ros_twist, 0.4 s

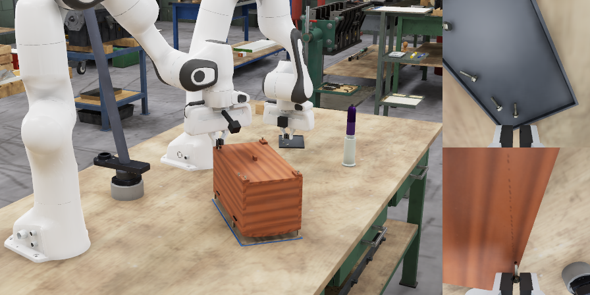R 291 55 201, 0 0 -100, -54 -84 0, 6. L 247 666 42, 0 0 -100, 99 -10 0, 6. Camera 1131 -1455 757, -46 83 -32, 88 48 -1

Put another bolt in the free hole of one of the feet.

right_twist: {linear: {x: 0.000, y: 0.001, z: -0.002}, angular: {x: 0.00, y: 0.00, z: 0.00}}
right_gripper: {position: 0.000}
left_twist: {linear: {x: 0.000, y: 0.009, z: -0.016}, angular: {x: 0.00, y: 0.00, z: 0.02}}
left_gripper: {position: 0.008}
